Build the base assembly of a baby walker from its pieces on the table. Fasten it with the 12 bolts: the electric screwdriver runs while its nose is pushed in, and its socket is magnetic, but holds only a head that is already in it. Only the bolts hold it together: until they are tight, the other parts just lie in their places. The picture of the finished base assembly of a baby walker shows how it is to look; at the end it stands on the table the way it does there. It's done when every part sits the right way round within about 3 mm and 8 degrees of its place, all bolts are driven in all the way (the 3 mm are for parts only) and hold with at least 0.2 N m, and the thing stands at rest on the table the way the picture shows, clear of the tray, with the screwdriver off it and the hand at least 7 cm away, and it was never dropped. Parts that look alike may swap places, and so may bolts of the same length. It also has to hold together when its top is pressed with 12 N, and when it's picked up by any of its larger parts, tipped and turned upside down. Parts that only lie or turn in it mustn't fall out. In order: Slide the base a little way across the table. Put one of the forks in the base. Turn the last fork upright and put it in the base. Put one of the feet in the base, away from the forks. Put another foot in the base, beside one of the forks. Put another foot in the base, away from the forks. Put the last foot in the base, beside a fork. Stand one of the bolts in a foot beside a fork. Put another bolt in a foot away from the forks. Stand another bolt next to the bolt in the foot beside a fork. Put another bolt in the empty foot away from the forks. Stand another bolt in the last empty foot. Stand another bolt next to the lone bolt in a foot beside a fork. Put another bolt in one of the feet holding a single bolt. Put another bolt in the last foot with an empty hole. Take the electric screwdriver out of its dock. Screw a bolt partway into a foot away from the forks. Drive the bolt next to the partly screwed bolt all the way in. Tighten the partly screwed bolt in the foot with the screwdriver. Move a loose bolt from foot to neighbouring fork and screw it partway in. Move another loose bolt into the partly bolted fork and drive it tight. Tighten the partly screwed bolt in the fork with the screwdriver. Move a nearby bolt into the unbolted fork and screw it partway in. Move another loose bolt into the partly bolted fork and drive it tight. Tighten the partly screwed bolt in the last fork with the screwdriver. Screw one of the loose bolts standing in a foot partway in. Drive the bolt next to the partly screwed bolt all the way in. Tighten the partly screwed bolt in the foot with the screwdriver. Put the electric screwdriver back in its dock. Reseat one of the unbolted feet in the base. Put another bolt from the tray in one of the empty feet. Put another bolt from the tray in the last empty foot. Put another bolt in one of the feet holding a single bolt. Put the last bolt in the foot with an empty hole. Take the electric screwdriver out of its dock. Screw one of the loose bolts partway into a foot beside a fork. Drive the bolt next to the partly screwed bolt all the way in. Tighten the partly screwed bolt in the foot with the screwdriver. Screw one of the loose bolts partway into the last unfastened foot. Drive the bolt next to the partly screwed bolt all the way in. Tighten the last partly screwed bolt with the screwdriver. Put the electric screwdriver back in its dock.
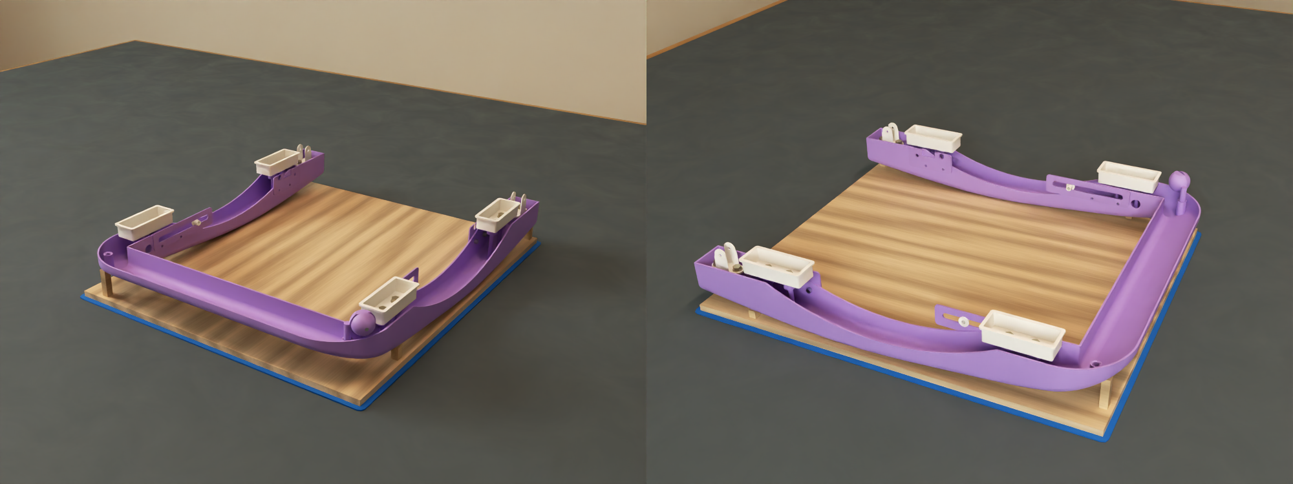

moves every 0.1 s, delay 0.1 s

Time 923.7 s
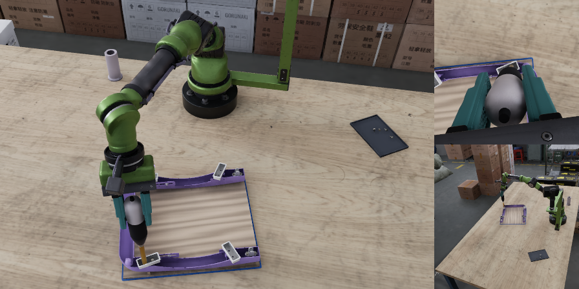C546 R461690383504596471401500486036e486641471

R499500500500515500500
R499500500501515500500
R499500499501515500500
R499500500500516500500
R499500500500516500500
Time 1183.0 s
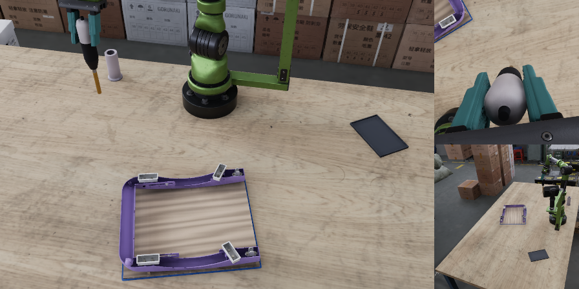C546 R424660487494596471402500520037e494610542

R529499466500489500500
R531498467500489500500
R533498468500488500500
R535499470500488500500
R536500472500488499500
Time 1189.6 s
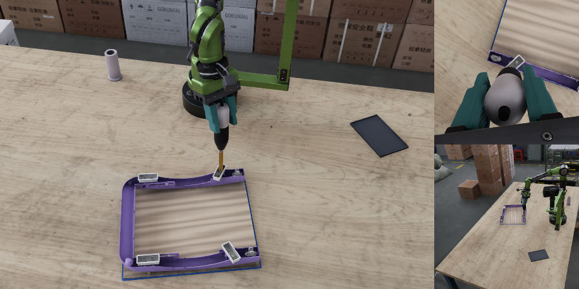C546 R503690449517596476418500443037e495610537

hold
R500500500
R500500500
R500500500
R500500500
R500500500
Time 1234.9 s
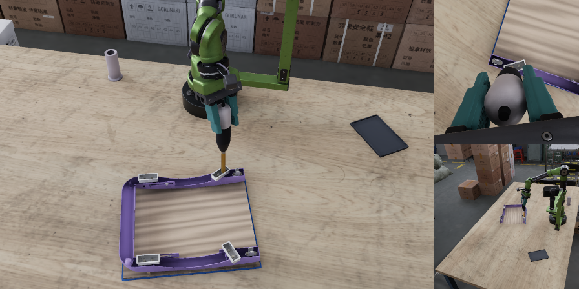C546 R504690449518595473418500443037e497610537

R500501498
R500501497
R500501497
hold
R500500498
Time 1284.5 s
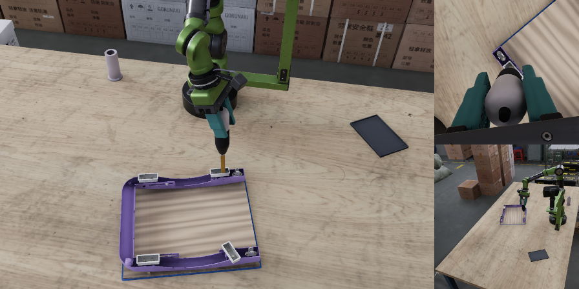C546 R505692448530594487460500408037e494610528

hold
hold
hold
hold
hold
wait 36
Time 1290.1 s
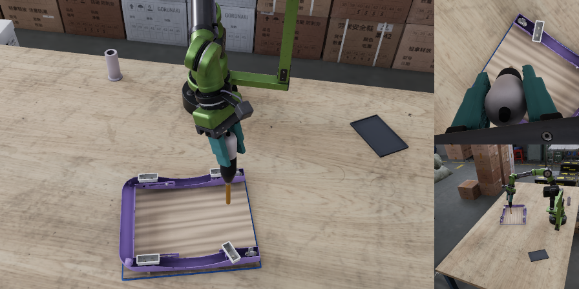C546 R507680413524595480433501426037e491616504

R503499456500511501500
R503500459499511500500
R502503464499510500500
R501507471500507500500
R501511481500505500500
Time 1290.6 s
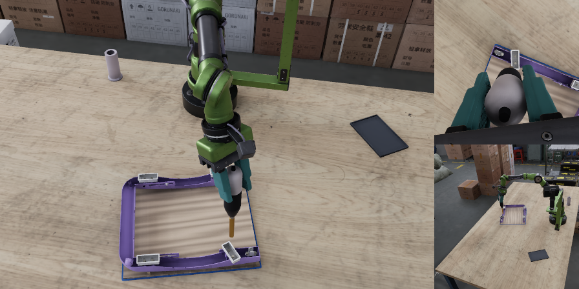C546 R509681391519595476420500440037e493627484

R501510490
R500506496
R499503499
hold
hold
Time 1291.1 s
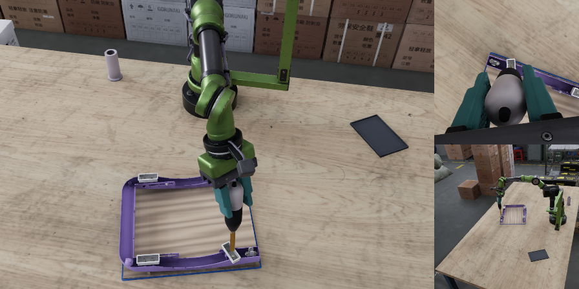C546 R509685387518595476418500442037e494632479

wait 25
R501501500
R501503499
R501505499499501500500
R501507499
R501508499
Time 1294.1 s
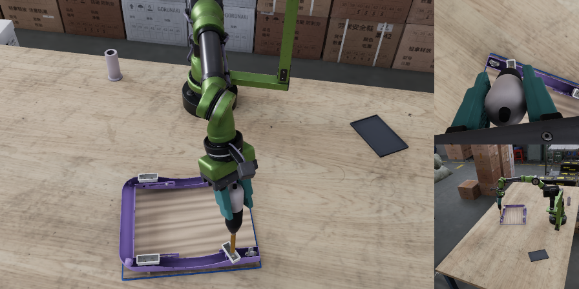C546 R509687387517595475418500443037e494632479

R500506499
R500503500
hold
hold
hold
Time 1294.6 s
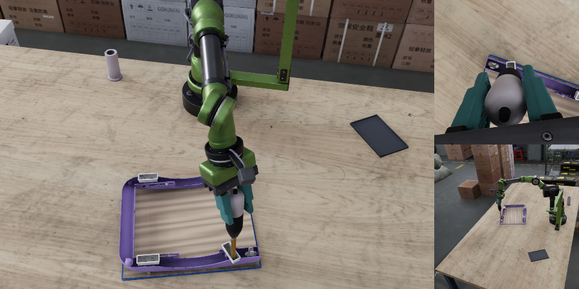C546 R510690387517595475418500443037e494632479

hold
Re505499501
hold
R500499500
hold
R499500500
hold
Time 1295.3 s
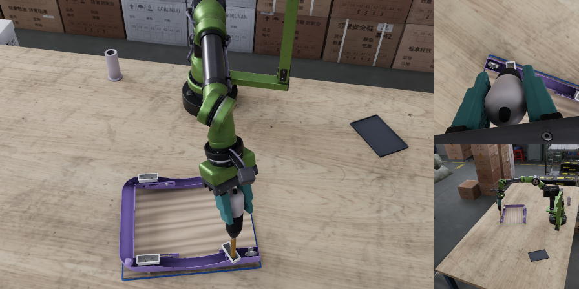C546 R509690387517595475418500443037e495632479

R499500501
hold
R500500500
hold
hold
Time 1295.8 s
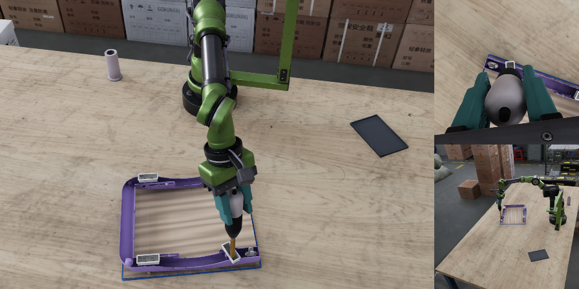C546 R509690387517595475418500443037e495632479

hold
hold
hold
Re506500500
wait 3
R501500500
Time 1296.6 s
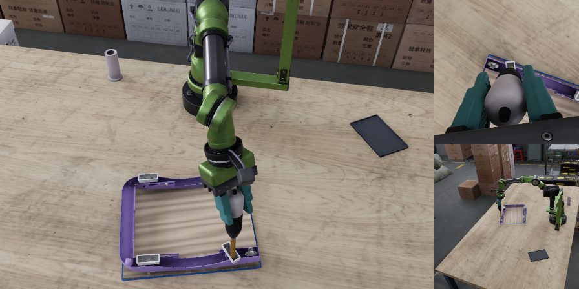C546 R509690387518595475418500443037e497632479

R501500501
R502500501
hold
R500499500
hold
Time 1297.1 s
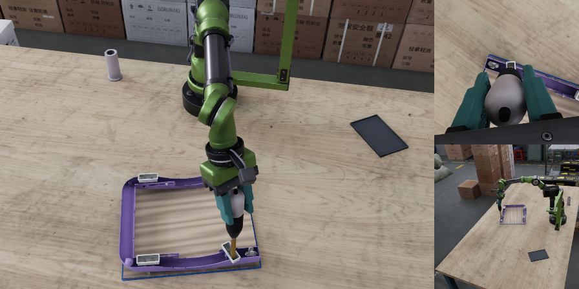C546 R510690387517595474418499443037e497632479

R499499499
R499500500500497500500
R500499500500491500500
R500499501500486500500
R500500501500485500500
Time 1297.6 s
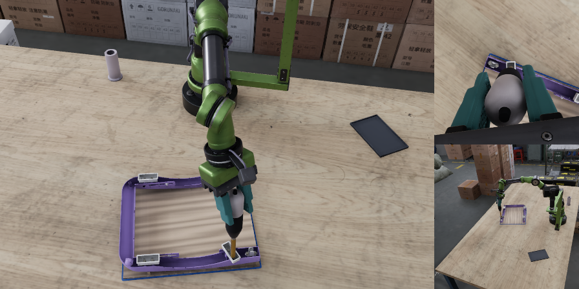C546 R510690387519595476422500438037e496632478

R501500501500485500500
R501500501500485500500
R501499501500485500500
R500500501500485500500
R500499501500485500500
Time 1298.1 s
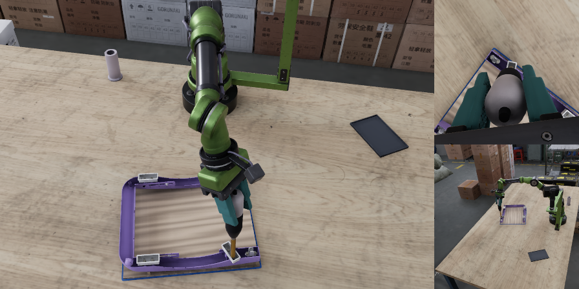C546 R510690387525595482442500418037e493635475

R500499501500486500500
R500500501500490500500
R500500500500495500500
hold
hold
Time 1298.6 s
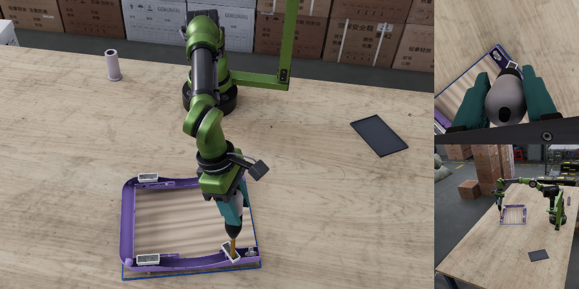C546 R510690388528595488461500408037e492639473

hold
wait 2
Re508499501
hold
R501500500500502500500
R501500499500508500500
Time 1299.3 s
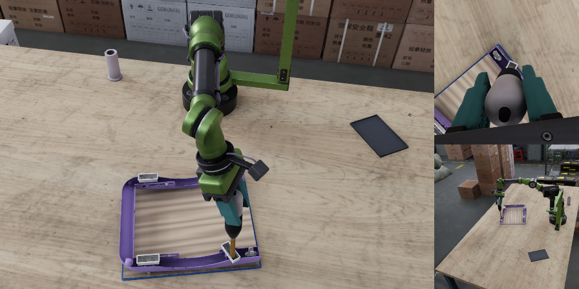C546 R510690388529595488461500408037e494639473

R500500499500513500500
R498500500500515500500
R497500501500515500500
R499500501500515500500
R500501499500514501500
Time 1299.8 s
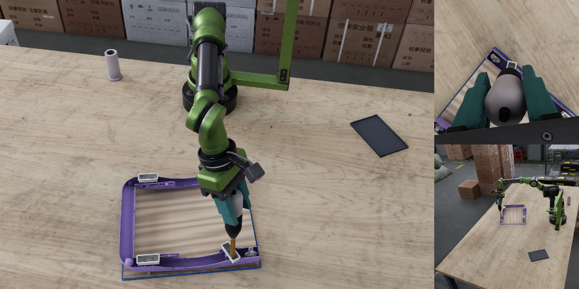C546 R510690388525595482441500419037e496635476

R500501498501514501500
R498500497500515500500
R498500499500515500500
R499500500500515500500
R499500500500515501500
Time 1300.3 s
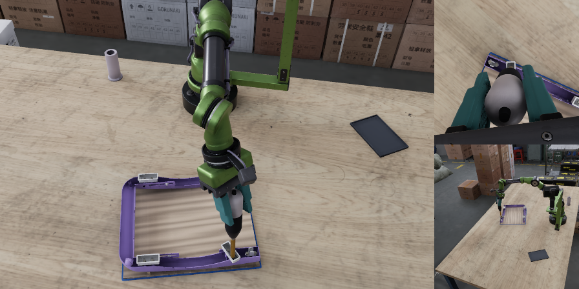C546 R509690387519595476421500438037e499632478

R499500500500514501500
R499501500500514500500
R499501500500515500500
R499501499500515500500
R499500499500515500500
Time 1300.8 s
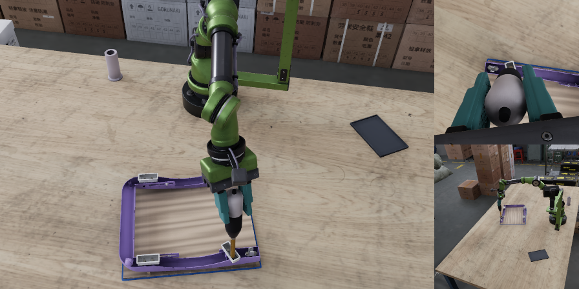C546 R509690387512595471407500462037e502630481

R499500500500515500500
R499501500500515501500
R499501499500514500500
R499501499500512500500
hold
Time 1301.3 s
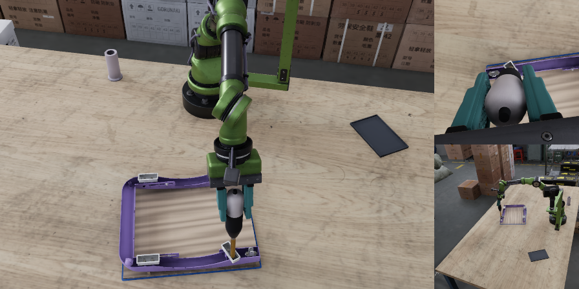C546 R508690387503595469401500489037e506630482

R500501500
R500501500500500500500
hold
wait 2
Re509503499
hold
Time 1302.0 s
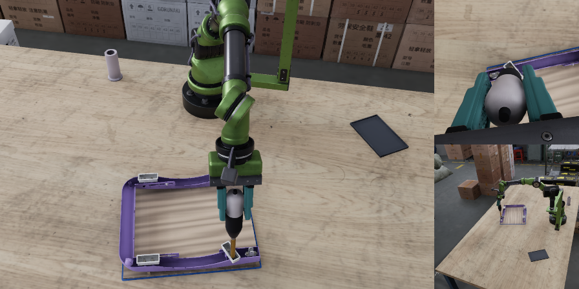C546 R508690387501595469400500495037e507630482

R500501500
hold
R500500500500498500500
R502500500500493500500
R503500500500487500500
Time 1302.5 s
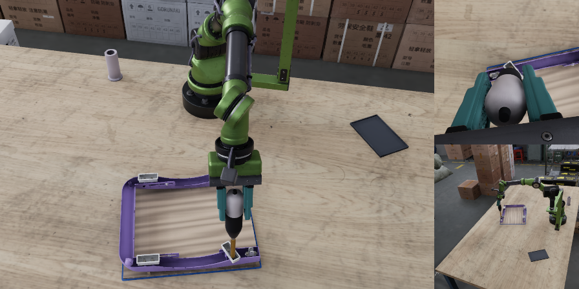C546 R508690387502595469400500494037e509631482

R500500500500485500500
R498500500500485500500
R499500502500485500500
R501500502500485500500
R502500499500486501500
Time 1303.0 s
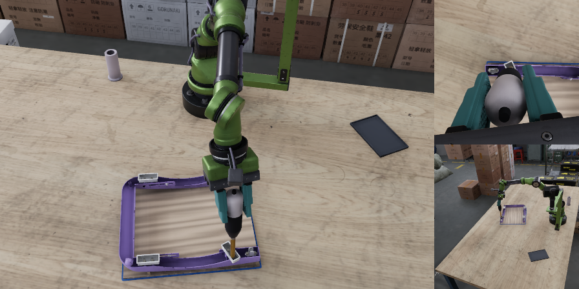C546 R508690387510595470405500468037e505631481

R503500497501486501500
R501500499500485500500
R500500502499485500500
R500500502499485500500
R501500501500485500500
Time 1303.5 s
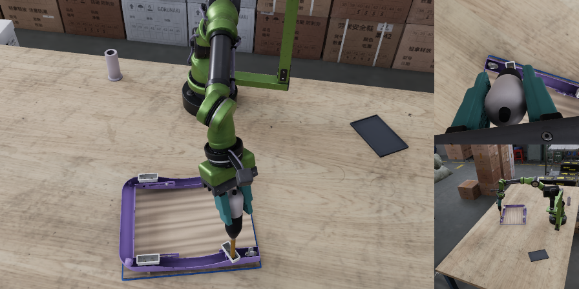C546 R509690387518595474418500443037e502632479

R501499500500485500500
R501499501500486500500
R501498501500486500500
R501498501500485500500
R500499501500485500500
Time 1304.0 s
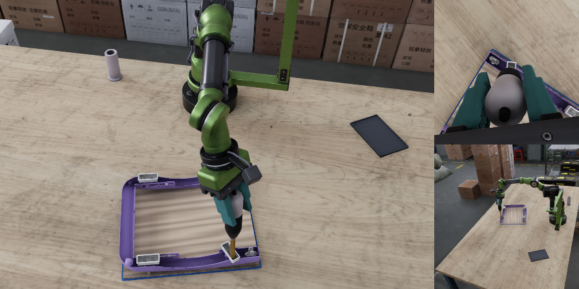C546 R510691387524595480436500423037e499635477

R500499501500485500500
R500499501500486500500
R500499501500488500500
R500499501500493500500
R500500500
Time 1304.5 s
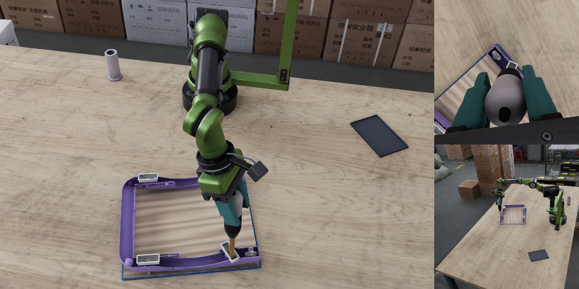C546 R510691388528595487459500409037e496638473

hold
hold
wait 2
Re504499501
hold
hold
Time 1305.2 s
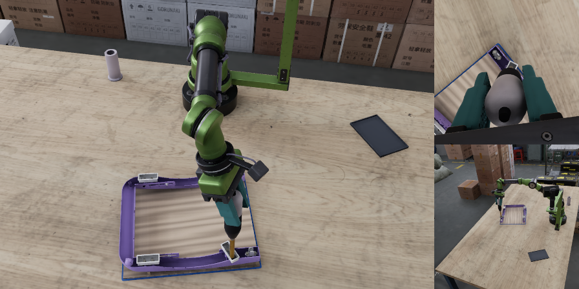C546 R510691388528595488461500408037e497639473

R501500500
hold
hold
hold
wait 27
R500498501
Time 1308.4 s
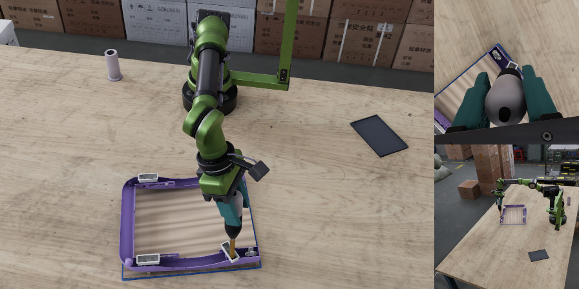C546 R510691388528595488461500408037e497639473

R501496502
R501494502
R501494502
hold
hold
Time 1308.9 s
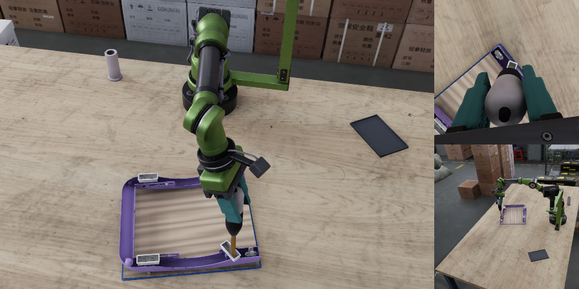C546 R510689389528595488461500408037e497638473

hold
hold
hold
hold
hold
R501499500
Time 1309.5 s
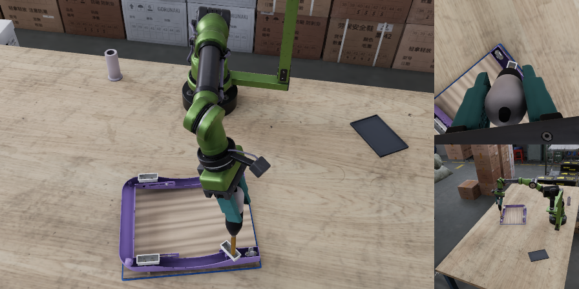C546 R510689389528595488461500408037e497638473

hold
R501499501
R501499501
hold
R501498500
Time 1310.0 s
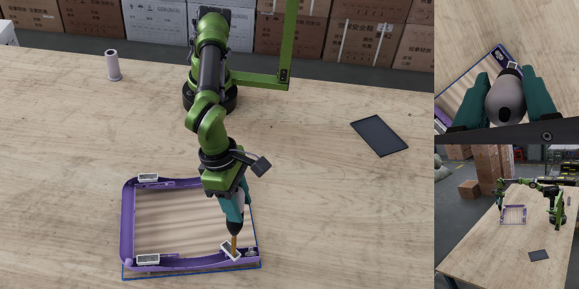C546 R511689389528595488461499408037e498638474

R500498500500500499500
hold
R499498500
hold
hold
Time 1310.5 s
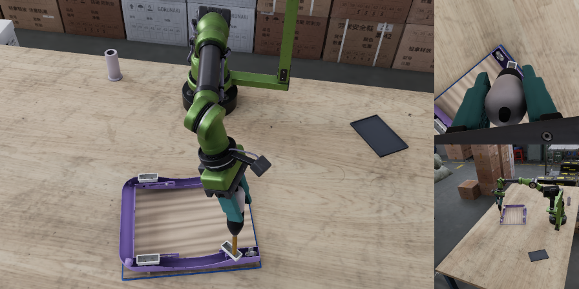C546 R511689389529595488461500408037e497638474

hold
hold
hold
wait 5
R500499501
hold
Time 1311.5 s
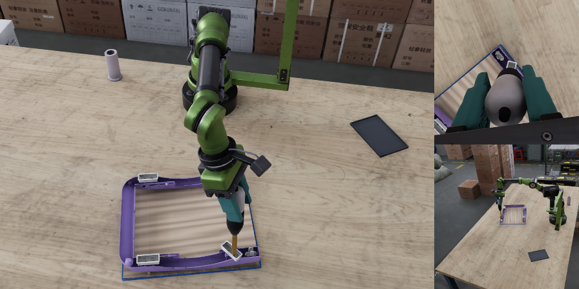C546 R511689389528595488461500408037e497638474

R501499501
hold
R501499501
R501499501
hold
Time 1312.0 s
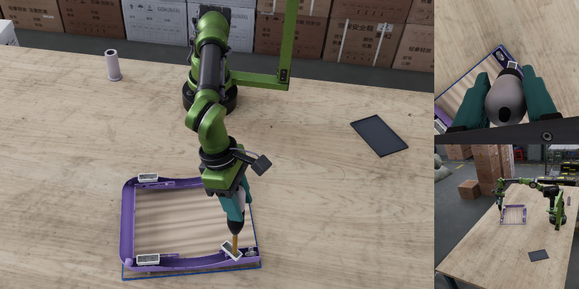C546 R511689389528595487461500408037e498637474

hold
R500500501
hold
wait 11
R500499500
hold
